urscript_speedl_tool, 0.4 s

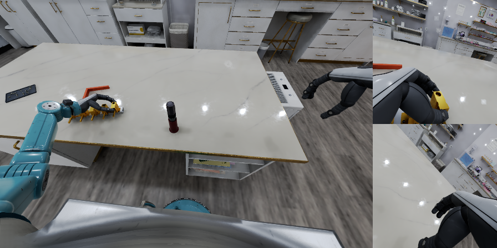R 374 260 249, 0 100 0, -7 0 100, 60, tips 15 9 125, 21 84 126, 4 84 125. L -384 477 447, 81 58 13, 17 -1 -99, 37, tips 15 -19 124, 21 -71 126, 4 -72 125. Base. Camera 533, 0 82 57, 100 0 0

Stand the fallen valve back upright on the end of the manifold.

speedl(in_tool([0.000, 0.000, 0.000, 0.00, 0.00, 0.00]), a=5) # right
rq_move(96) # right
set_thumb([0.000, 0.000, 0.000]) # right
set_index([0.000, 0.000, 0.000]) # right
set_middle([0.000, 0.000, 0.000]) # right
speedl(in_tool([-0.013, 0.001, 0.011, 0.00, 0.00, 0.00]), a=5) # left
rq_move(196) # left
set_thumb([0.000, 0.000, 0.000]) # left
set_index([0.000, 0.000, 0.000]) # left
set_middle([0.000, 0.000, 0.000]) # left
set_base([0.000, 0.000, 0.000])
